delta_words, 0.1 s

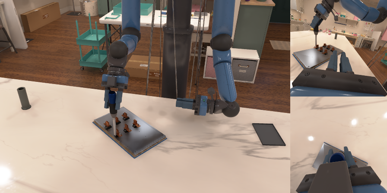R -131 566 860, -11 85 -51, -97 2 24, 35. L 151 625 979, -97 0 23, 23 0 97, 14. Camera 747, 0 52 85, 100 0 0

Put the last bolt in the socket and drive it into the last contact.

R right 0 close 35 L right 0 tipaway 0
